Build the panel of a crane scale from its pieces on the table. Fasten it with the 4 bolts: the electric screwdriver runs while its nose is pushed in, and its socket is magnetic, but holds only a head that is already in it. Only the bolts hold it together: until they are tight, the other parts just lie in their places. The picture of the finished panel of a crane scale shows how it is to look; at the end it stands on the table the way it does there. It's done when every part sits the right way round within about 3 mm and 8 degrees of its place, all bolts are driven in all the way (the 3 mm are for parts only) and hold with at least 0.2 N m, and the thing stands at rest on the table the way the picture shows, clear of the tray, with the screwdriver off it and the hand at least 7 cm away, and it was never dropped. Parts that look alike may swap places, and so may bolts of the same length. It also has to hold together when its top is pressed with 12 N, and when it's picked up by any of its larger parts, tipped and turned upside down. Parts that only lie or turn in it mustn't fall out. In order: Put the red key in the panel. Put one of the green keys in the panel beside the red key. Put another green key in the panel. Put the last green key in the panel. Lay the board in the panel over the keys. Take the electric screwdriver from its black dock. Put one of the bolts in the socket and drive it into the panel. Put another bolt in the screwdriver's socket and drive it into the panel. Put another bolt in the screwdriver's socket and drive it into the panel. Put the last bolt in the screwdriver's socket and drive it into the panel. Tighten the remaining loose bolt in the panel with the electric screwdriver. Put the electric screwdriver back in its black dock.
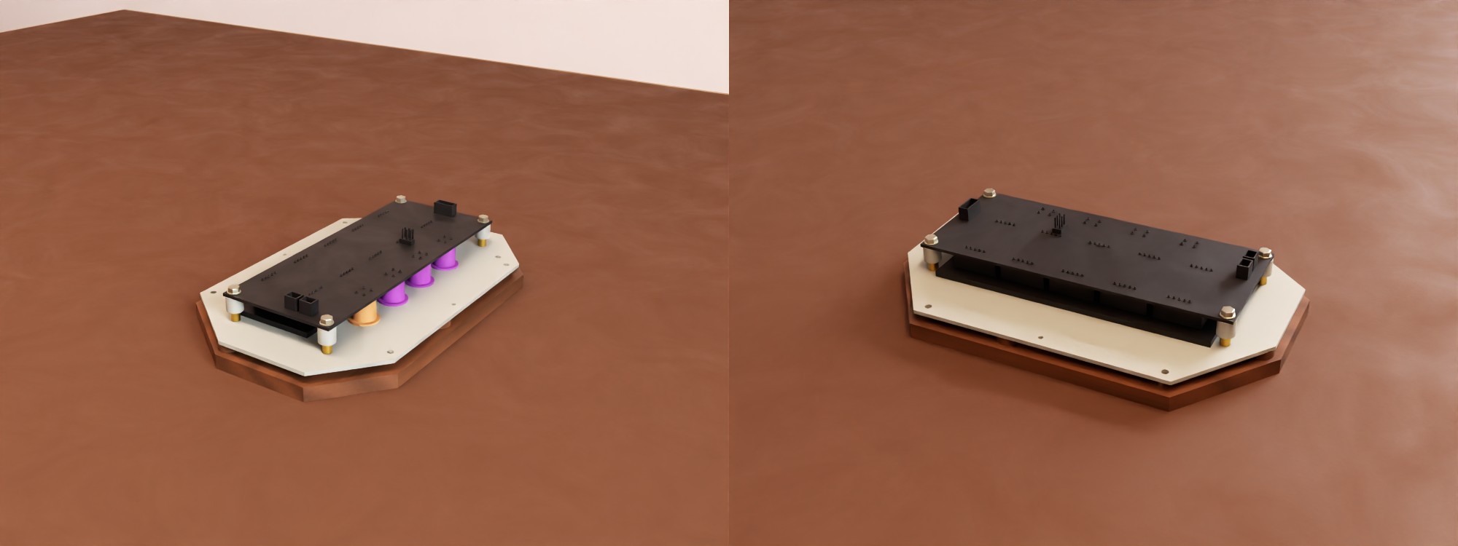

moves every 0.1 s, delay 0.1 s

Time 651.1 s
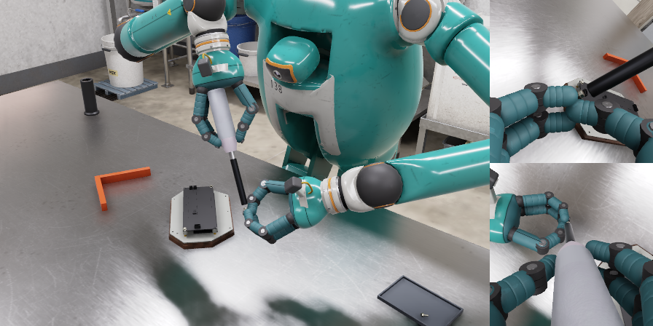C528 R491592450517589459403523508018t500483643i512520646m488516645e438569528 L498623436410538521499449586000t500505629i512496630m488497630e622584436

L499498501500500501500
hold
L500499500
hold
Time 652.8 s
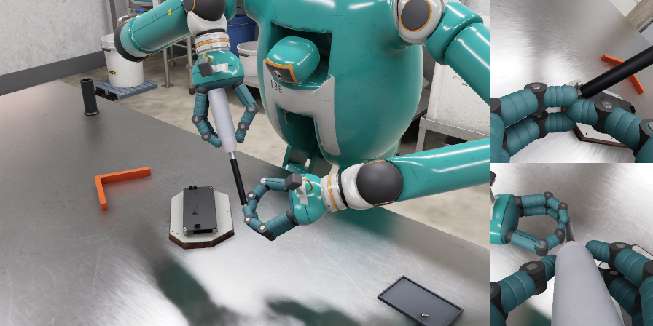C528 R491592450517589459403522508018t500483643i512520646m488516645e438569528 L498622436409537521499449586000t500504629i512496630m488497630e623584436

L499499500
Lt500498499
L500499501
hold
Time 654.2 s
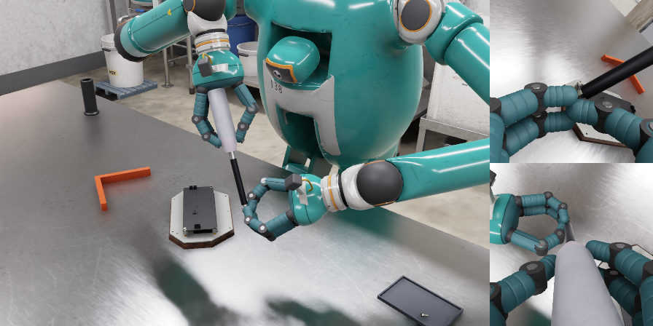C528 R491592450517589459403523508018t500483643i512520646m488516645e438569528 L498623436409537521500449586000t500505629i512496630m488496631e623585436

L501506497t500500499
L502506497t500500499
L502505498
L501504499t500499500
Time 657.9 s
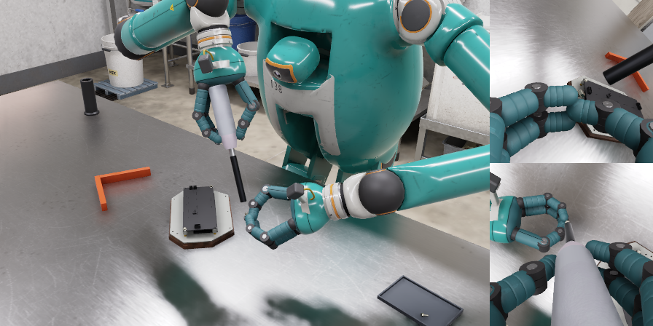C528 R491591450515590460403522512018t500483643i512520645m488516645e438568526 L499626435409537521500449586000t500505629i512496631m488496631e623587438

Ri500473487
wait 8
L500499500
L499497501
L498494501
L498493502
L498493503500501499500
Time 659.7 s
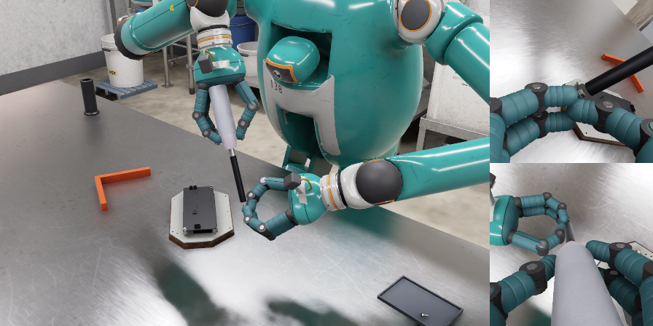C528 R491591450515590460403522512018t500483643i512520645m488516645e438568526 L498622436410538522500449586000t500505629i512496631m488496631e622583435

hold
L500498500
L501499501
L501499501
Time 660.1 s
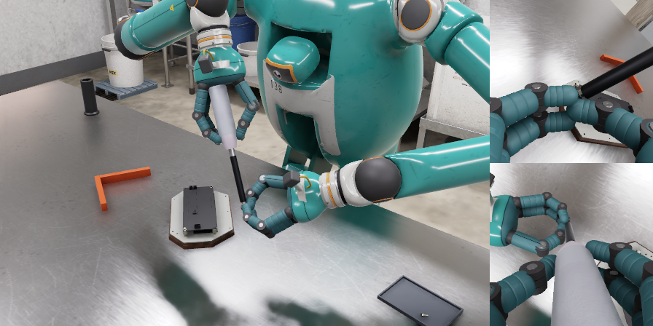C528 R491591450515590460403522512018t500483643i512520645m488516645e438568526 L498621437410538522500449586000t500505629i512496631m488496631e622583435

hold
L499500500499499501500
L498501500499495502500
L498501501498492503500
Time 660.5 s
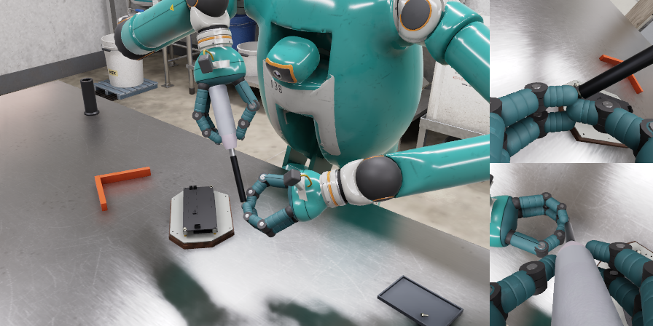C528 R491591450515590460403522512018t500483643i512520645m488516645e438568526 L497621437409537520499450586000t500505629i512496631m488496631e623582435

L500499500498492504500
hold
L500499500500501500500
L501499499501507497500e500516507
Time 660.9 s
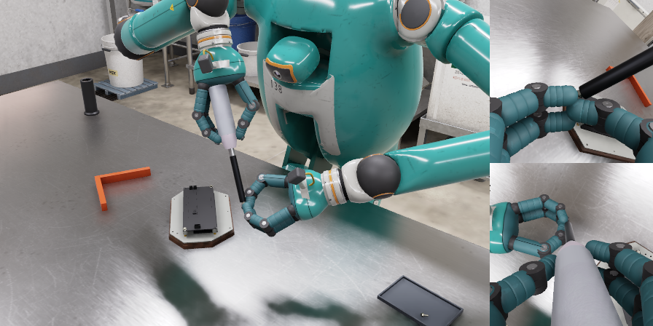C528 R491591450515590460403522512018t500483643i512520645m488516645e438568526 L497621436407534512494451587000t500505629i512496631m488496631e623580434

L501500499503512494500
L501500500504514493500
L500500500503513494500
L500500501502508496500i500502499
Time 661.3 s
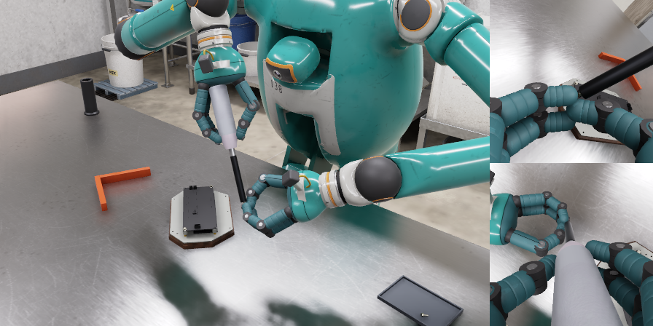C528 R491591450515590460403522512018t500483643i512520645m488516645e438568526 L498621437413540529504447585000t500505629i512496631m488496631e620585435

L499499500500500500500
L499498500499495503500
L500498501498492504500
L500499501498492504500
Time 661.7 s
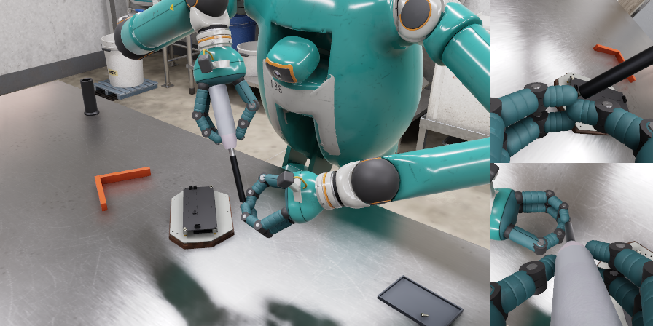C528 R491591450515590460403522512018t500483643i512520645m488516645e438568526 L497621437413540529504448585000t500505629i512496631m488496631e621585435

L500499501499495502500
hold
hold
hold
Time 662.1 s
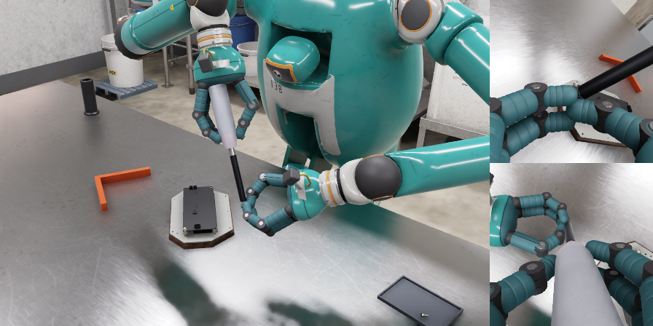C528 R491591450515590460403522512018t500483643i512520645m488516645e438568526 L497621437410538523500449586000t500505629i512496631m488496631e622584436

hold
Li500501499m500501499
Lt500499499
hold
L500501500
L501502499
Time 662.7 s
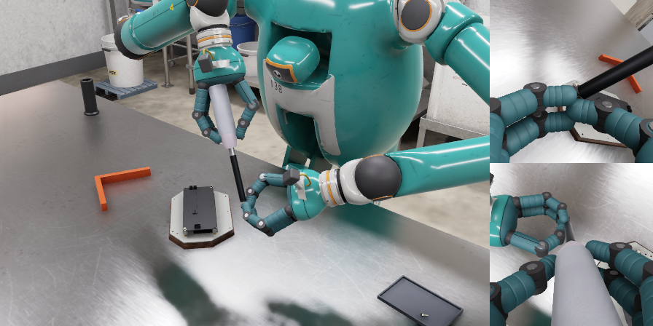C528 R491591450515590460403522512018t500483643i512520645m488516645e438568526 L497621437410538523500449586000t500505629i512496631m488496631e622584436

L502504498
L502505497m500501500
L502506497
L501506497
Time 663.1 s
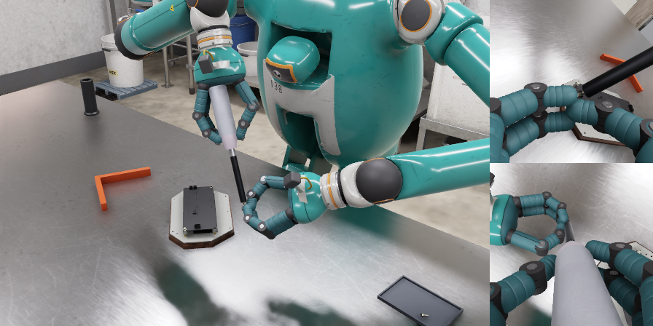C528 R491591450515590460403522512018t500483643i512520645m488516645e438568526 L498622436410538523500449586000t500505629i512496630m488496631e623586437

L501505498t500499500m500501499
L501503499t500499500
Lt500499500
Lt500500499
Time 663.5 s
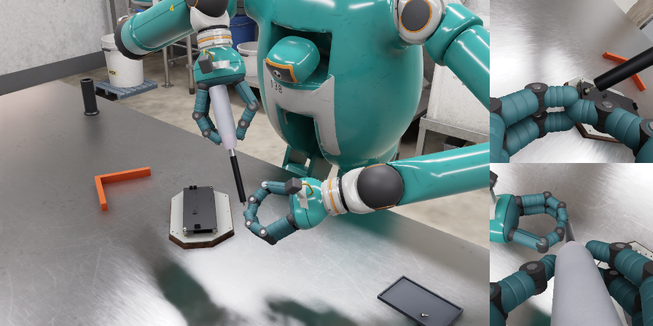C528 R491591450515590460403522512018t500483643i512520645m488516645e438568526 L498624435410538523500449586000t500505629i512497630m488496631e623587437

Lt500500499
hold
hold
Lt500499500
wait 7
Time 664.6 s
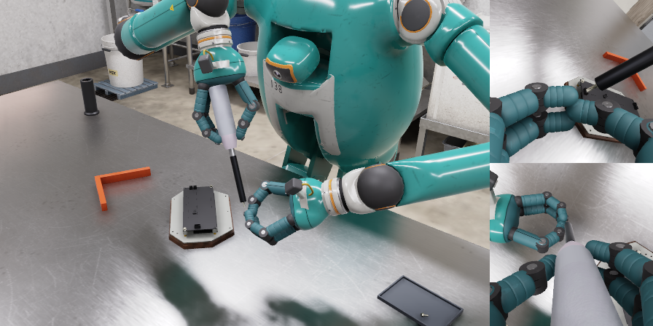C528 R491591450515590460403522512018t500483643i512520645m488516645e438568526 L498624435410538523500449586000t500505629i512497630m488496631e623587437

hold
hold
hold
hold
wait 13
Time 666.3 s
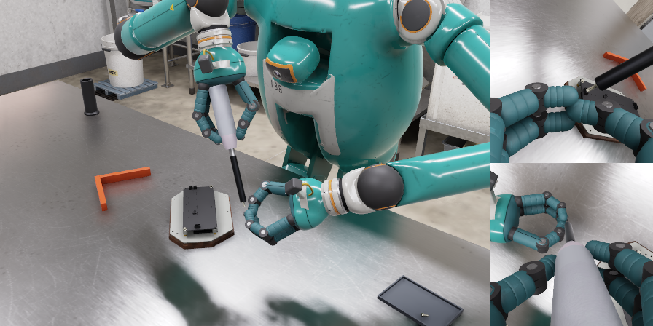C528 R491591450515590460403522512018t500483643i512520645m488516645e438568526 L498624435410538523500449586000t500505629i512497630m488496631e622587437

hold
hold
R498498502503497503500t500526486 L505500498501499497500t500495497i500504498m500504498
R494496505507494506500 L513500496502499494500t500492495i500506497m500507496
R491504508512488510500e503481492 L525499493503498488500t500491494i500507496m500508495
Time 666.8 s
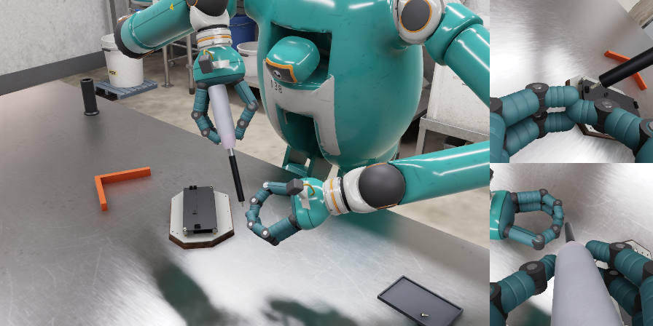C528 R490590451513593465402517509018t500483643i512520645m488516645e439565525 L501624434412541522497448585000t500503628i512498629m488497630e624584436

R488517511516484514500 L537501490504497482500t500494495i500505497m500506496
R487525511519482515500 L542502484505495479500t500497497i500501498m500504497
R488528510520481514500m500482493e512484486 L543505481505493477500t500501500i500498500m500501499
R491526507515486511500e509485490 L544506479505493476500t500510502i500489502m500492501
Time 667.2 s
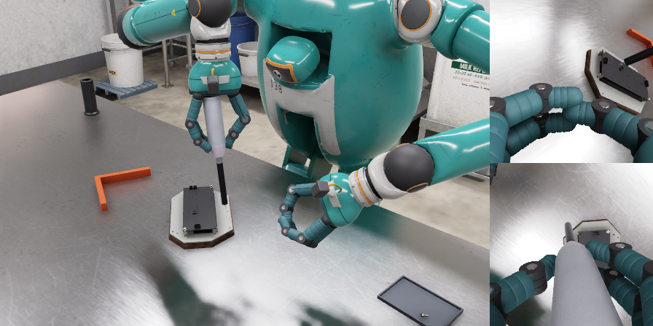C528 R484602457497600495402496482018t500483643i512520645m488516645e443559520 L520626427428567519471447580000t500503628i512498629m488497630e630564434

R494519503508492507500 L544506479504493476500t500505502i500494502m500496501
R497511502 L544506480504493476500t500510502i500490502m500491501
R499504501m500482492 L544506481503492476500t500503501i500497501m500497501
R500500500500500500500 L543506480502491477500t500505500i500495500m500495500
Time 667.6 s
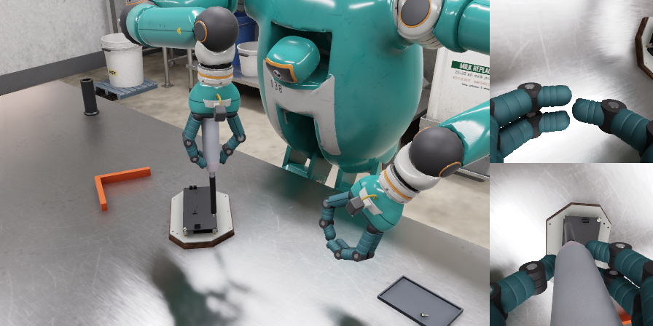C528 R483606458493600499403493477018t500483643i512520645m488516645e444558519 L538629419450585517448456573005t500512630i512490631m488490631e632551434

L543506479501491477500i500497500
L543507479500490477500
L543507479499490477500
L541510480499490478500
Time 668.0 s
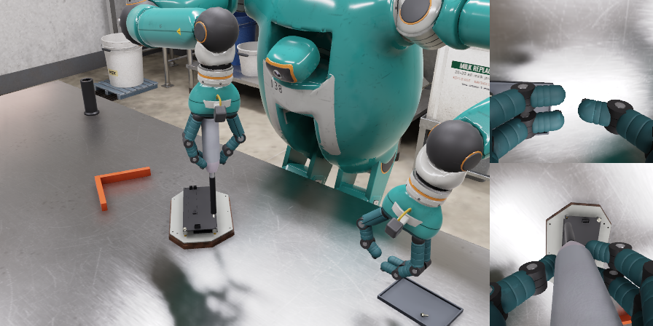C528 R483606457493600500403493477018t500483643i512520645m488516645e444558518 L557632410479597512426477564010t500514629i512487631m488487631e631548434

L537514482499491479500
L528522487499494484500
L518529492499496490500
L510528497499498495500
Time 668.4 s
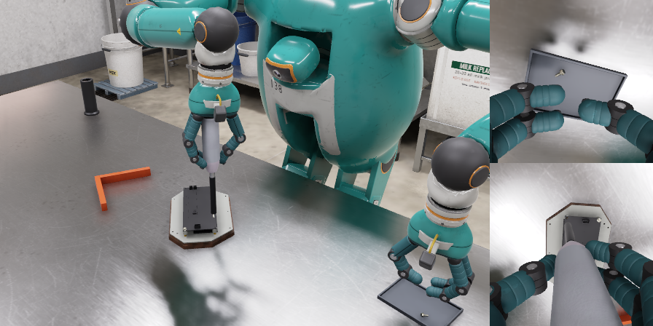C528 R483606457493600500403493477018t500483643i512520645m488516645e444558518 L571643403502600509417497555010t500514629i512487631m488487631e629553432

L503522499499499498500
L500512500
hold
hold
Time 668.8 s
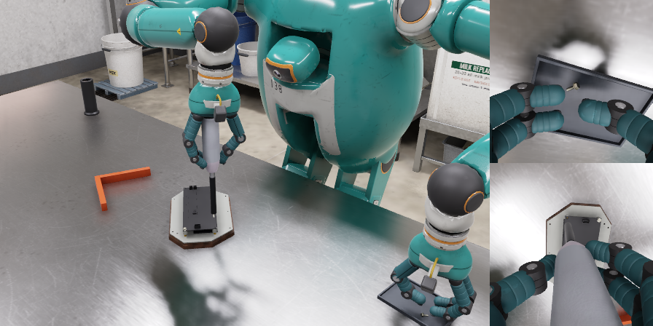C528 R483606457493600500403493477018t500483643i512520645m488516645e444558518 L571647403503600509416498555010t500514629i512487631m488487631e628556432

L500500501
hold
hold
hold
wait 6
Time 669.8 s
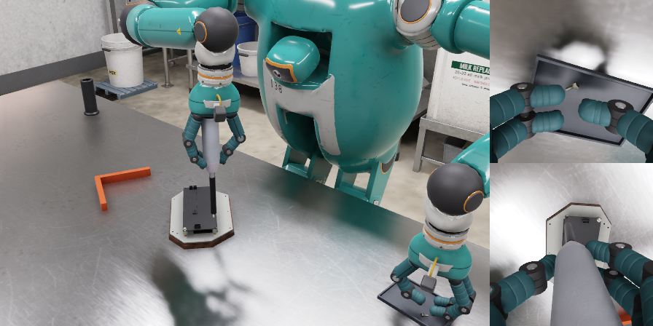C528 R483606457493600500403493477018t500483643i512520645m488516645e444558518 L571647403503600509416498555010t500514629i512487631m488487631e628556432

hold
hold
hold
hold
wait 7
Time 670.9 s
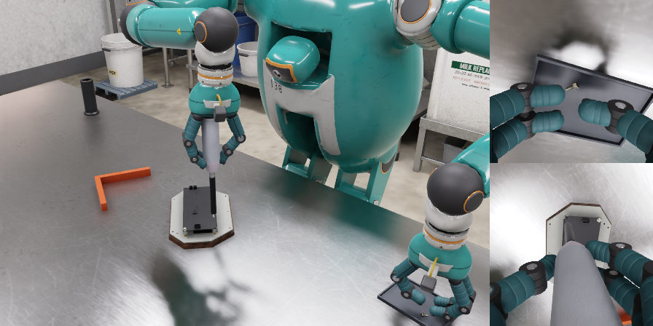C528 R483606457493600500403493477018t500483643i512520645m488516645e444558518 L571647403503600509416498555010t500514629i512487631m488487631e628556432

hold
hold
hold
hold
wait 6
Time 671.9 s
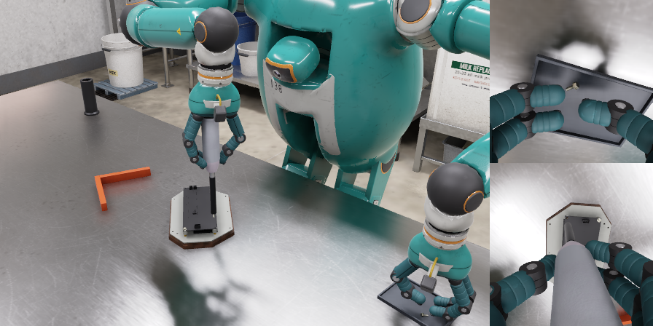C528 R483606457493600500403493477018t500483643i512520645m488516645e444558518 L571647403503600509416498555010t500514629i512487631m488487631e628556432

Ri500473488
hold
hold
hold
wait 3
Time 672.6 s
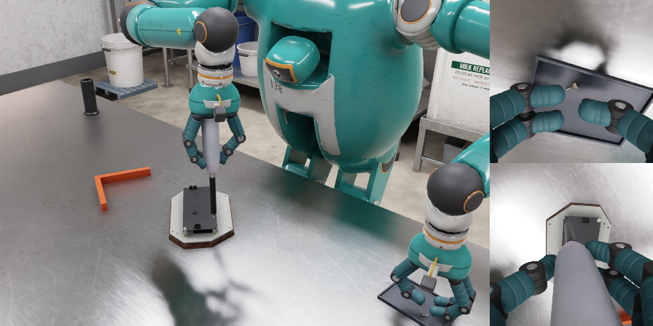C528 R483606457493600500403493477018t500483643i512520645m488516645e444558518 L571647403503600509416498555010t500514629i512487631m488487631e628556432

hold
hold
hold
hold
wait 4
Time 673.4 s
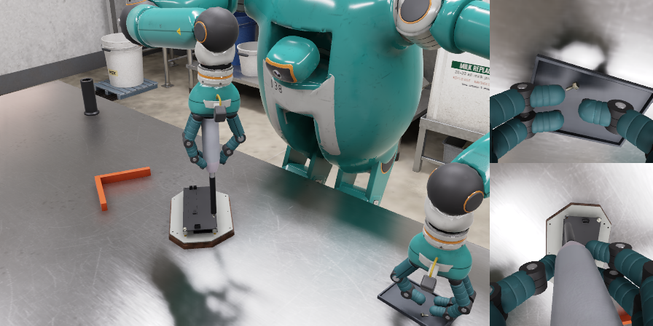C528 R483606457493600500403493477018t500483643i512520645m488516645e444558518 L571647403503600509416498555010t500514629i512487631m488487631e628556432

hold
hold
hold
hold
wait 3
